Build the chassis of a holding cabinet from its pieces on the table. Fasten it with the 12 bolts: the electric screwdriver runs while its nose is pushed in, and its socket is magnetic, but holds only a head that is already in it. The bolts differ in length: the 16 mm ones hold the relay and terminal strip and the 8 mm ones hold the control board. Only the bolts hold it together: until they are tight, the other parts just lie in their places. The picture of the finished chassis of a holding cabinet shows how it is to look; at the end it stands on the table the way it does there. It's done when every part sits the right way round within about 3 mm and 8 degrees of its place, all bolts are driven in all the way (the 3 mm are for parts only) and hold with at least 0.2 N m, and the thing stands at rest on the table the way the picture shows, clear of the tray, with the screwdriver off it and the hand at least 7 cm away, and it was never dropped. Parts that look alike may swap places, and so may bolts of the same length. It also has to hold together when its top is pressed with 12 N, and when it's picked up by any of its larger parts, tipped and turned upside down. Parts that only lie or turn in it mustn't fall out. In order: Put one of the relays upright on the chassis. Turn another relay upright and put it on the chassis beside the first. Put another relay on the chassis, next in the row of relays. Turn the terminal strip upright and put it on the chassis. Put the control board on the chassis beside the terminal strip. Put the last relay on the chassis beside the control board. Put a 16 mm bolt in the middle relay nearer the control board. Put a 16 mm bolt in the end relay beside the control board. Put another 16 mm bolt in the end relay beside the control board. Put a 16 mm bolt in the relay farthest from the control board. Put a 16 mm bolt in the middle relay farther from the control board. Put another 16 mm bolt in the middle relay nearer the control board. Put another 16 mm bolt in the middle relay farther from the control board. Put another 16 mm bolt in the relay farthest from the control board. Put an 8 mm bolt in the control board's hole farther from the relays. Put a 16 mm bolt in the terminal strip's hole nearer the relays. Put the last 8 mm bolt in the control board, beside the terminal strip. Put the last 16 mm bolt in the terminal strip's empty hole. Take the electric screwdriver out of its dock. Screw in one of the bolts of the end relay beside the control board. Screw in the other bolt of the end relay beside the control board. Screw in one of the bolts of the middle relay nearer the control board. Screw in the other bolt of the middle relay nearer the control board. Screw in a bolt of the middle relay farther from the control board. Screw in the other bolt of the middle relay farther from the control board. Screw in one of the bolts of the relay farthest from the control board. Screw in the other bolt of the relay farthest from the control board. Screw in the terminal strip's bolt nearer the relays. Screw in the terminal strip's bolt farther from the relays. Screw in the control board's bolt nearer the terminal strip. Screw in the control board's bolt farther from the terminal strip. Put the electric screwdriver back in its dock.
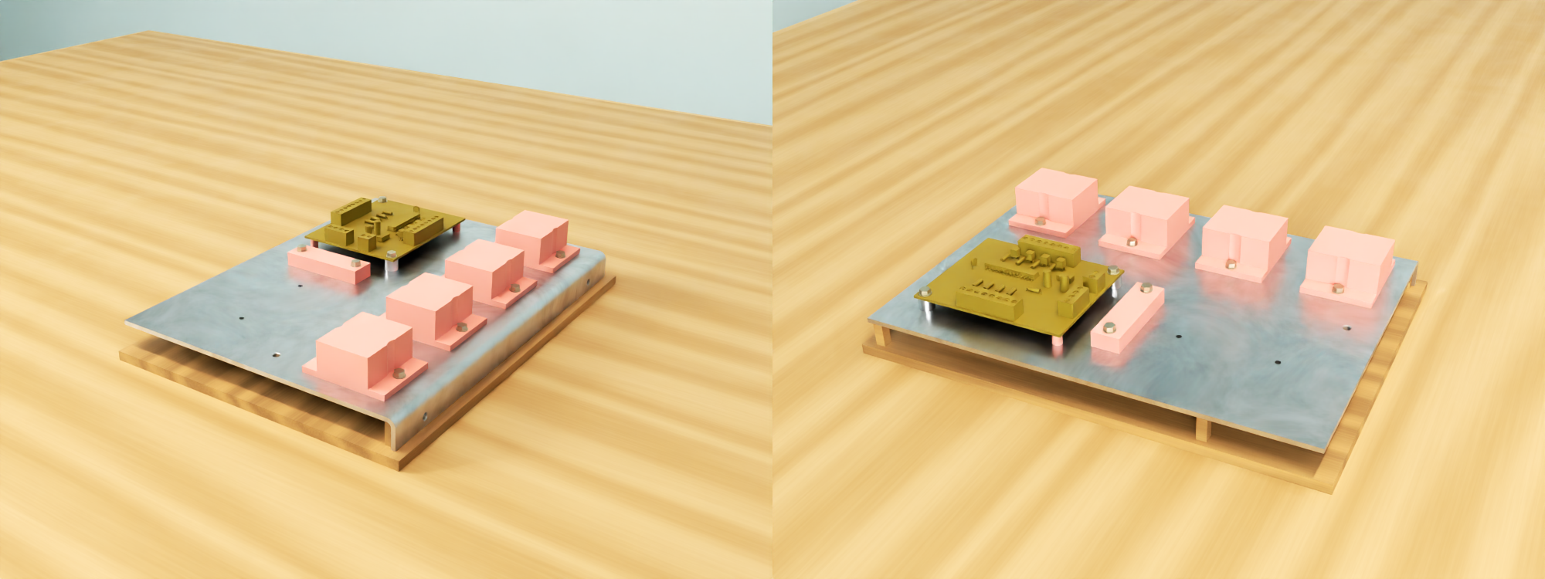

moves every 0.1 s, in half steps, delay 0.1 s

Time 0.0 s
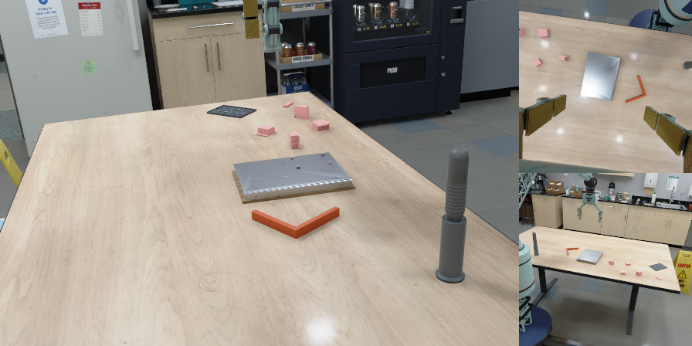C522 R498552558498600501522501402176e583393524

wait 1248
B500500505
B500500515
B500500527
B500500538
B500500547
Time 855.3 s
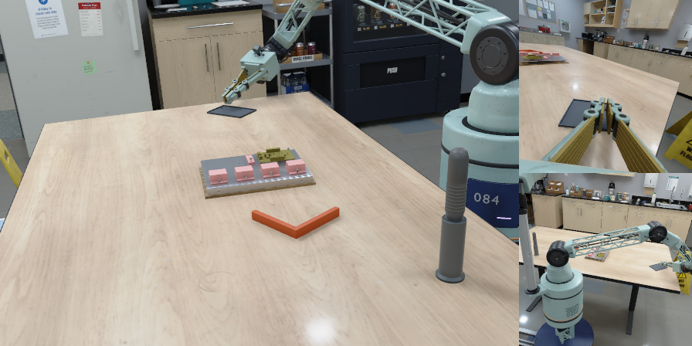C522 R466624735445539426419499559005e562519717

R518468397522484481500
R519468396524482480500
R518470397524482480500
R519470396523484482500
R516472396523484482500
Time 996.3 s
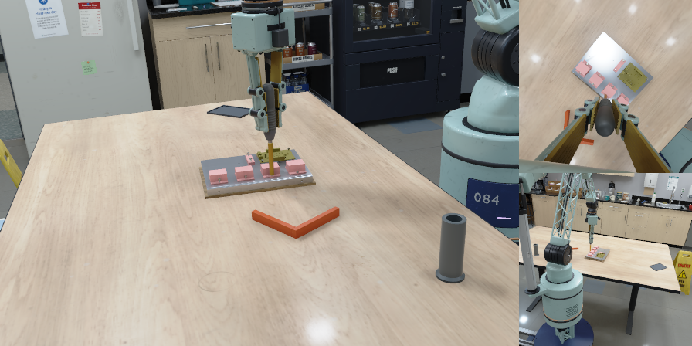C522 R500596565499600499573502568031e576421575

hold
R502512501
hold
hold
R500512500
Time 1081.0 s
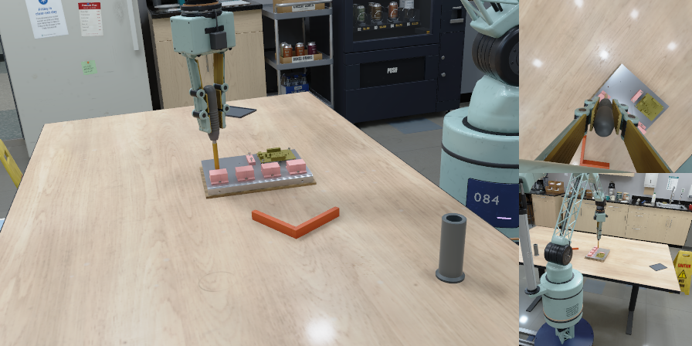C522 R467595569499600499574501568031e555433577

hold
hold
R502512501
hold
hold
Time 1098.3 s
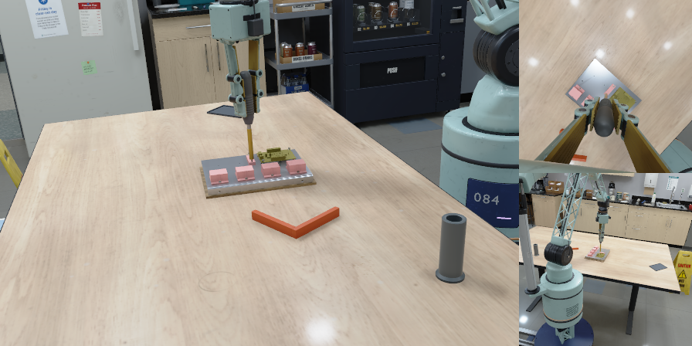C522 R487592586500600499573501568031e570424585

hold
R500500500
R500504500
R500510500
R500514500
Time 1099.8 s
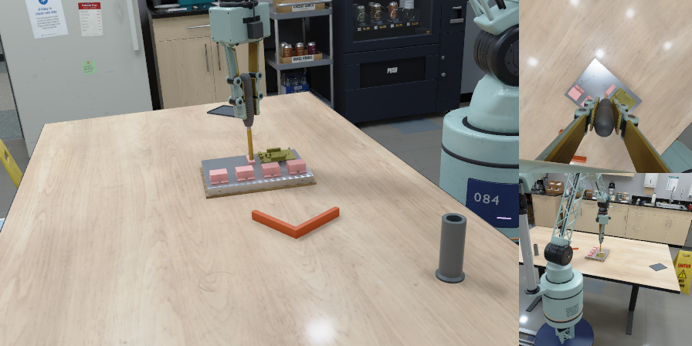C522 R487594586500600499573500568031e569425585

hold
R501510498
hold
R500512500
R500510500
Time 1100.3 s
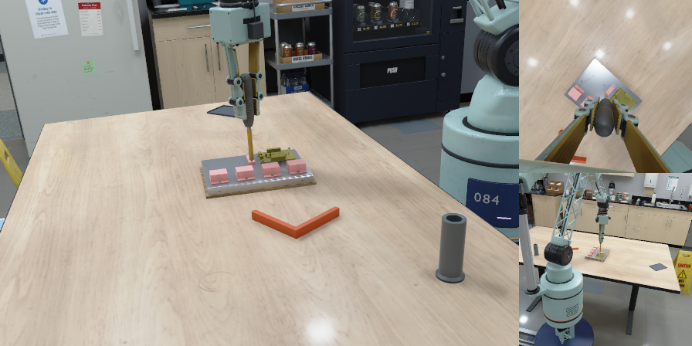C522 R487594586500600500573500568031e569425585

hold
hold
R500510500
R500510500
hold
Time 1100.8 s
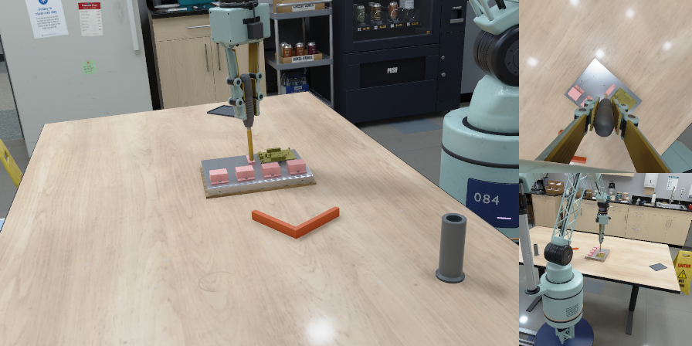C522 R487594586500600499573500568031e568425585

hold
R500512500
hold
R500510500
hold
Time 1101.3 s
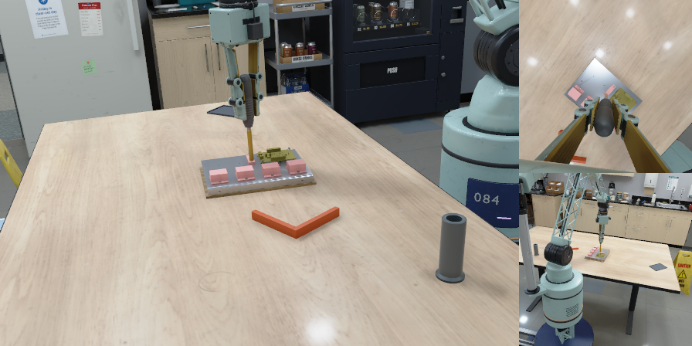C522 R487594586500600499573500568031e568425585

hold
R501510498
hold
R501512498
hold
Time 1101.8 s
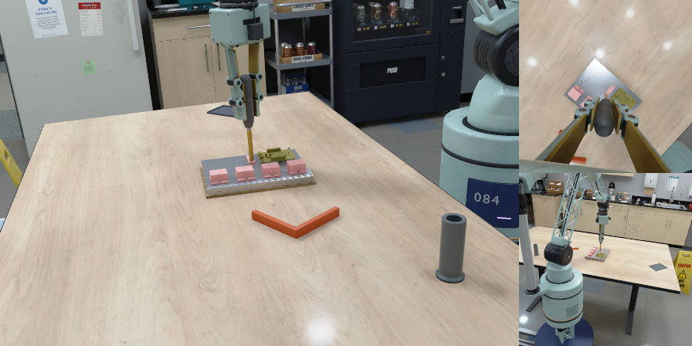C522 R487594586500600500573500568031e568425585

R502510501
hold
R502512501
hold
hold
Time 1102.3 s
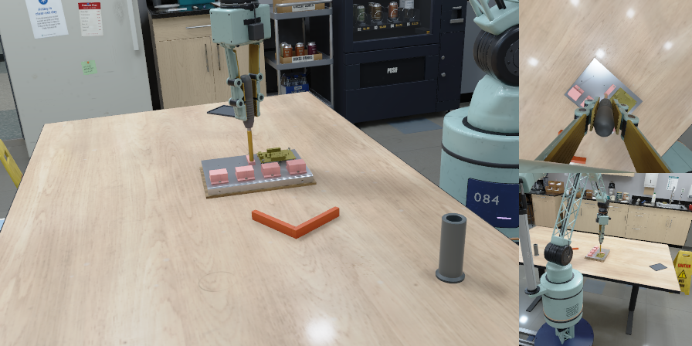C522 R487594586500600499573501568031e568425585

hold
hold
hold
hold
R501512498
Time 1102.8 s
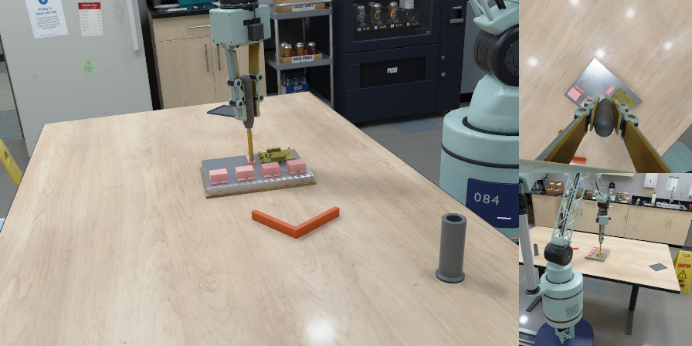C522 R487595586500600499573501568031e568425585

hold
hold
hold
hold
hold
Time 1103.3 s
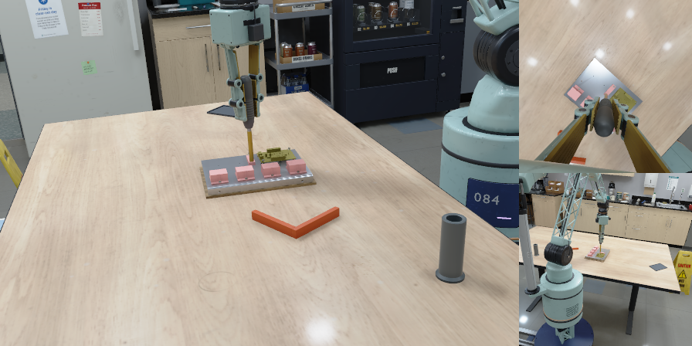C522 R487595586500600500573500568031e568425585

hold
hold
hold
hold
hold
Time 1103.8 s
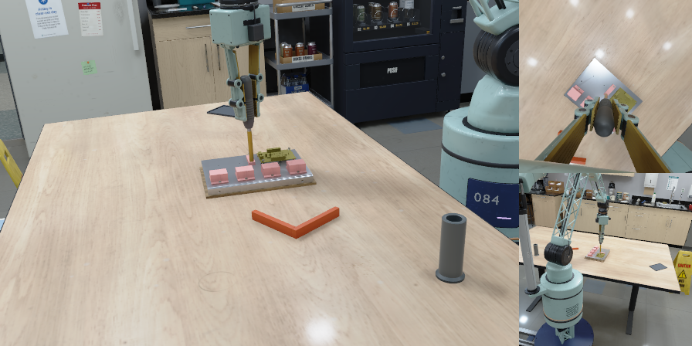C522 R487595586500600500573500568031e568425585

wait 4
R500510500
R500506500499498502500
R500502500499496502500
R500498500499496502500
R500496500
R500490500
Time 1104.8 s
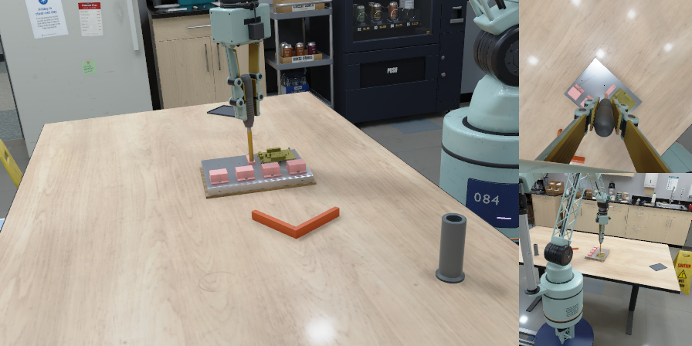C522 R487594586500600499572500570031e569425585

R500482500
R500468500
R500464500
R500468500
R500474500
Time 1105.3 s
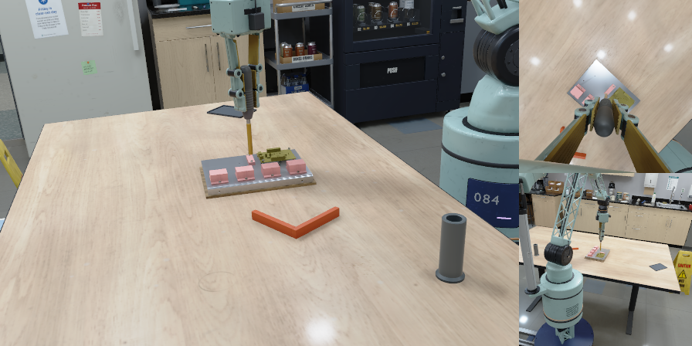C522 R487588586499600499572501570031e573423585

R498482506
R497494512
R496502526498502499500
R495504537
R497508543497504501500
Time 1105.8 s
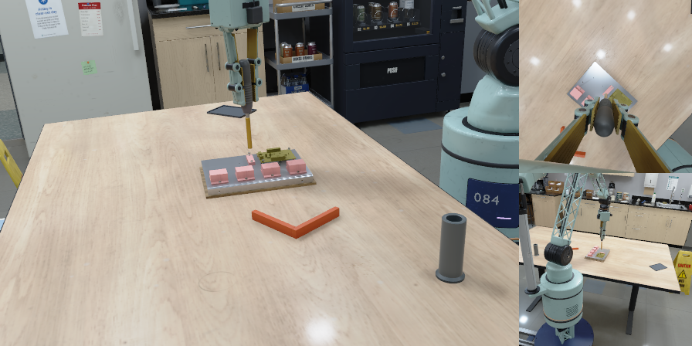C522 R487586591500600498572501569031e573422588

R498512541
R499514528
R500514512
hold
hold
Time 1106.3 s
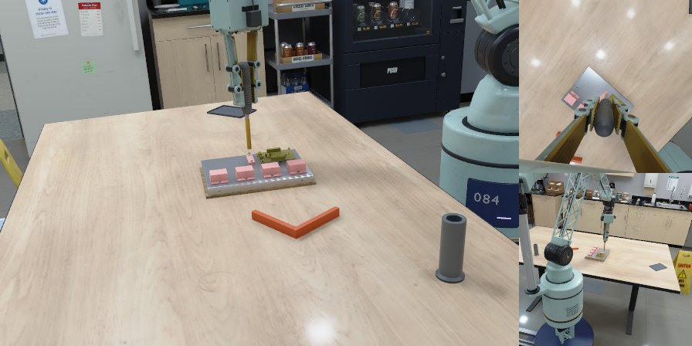C522 R486589597499600497573502568031e571423591

R500498500
hold
hold
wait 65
R500500500
R499504502
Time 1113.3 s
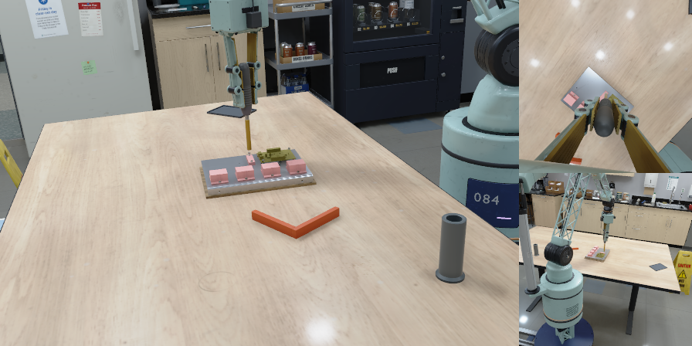C522 R486589597499600498573502568031e571424591

R499508502
R499510502
R499508502
R499504502
R500502500
